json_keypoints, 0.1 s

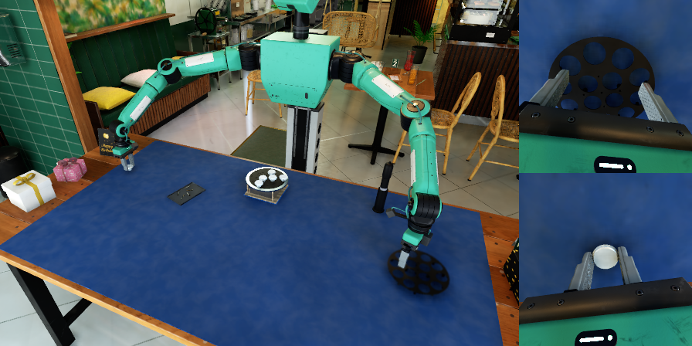R 557 -708 23, 0 0 -100, 100 1 0, 36. L 673 616 66, 0 0 -100, -95 33 0, 101. Base. Camera 1598 478 915, -76 -34 -55, -40 91 0
{"right": {"points": [556.8, -708.0, 143.0, 528.7, -708.4, 23.0, 584.3, -707.6, 22.9]}, "left": {"points": [672.5, 615.9, 186.2, 615.5, 635.2, 65.9, 730.3, 595.8, 66.4]}, "base": [0.0, 0.0, 0.000]}

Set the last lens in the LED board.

{"right": {"points": [556.0, -707.6, 144.6, 532.9, -707.9, 24.7, 578.7, -707.2, 24.6]}}
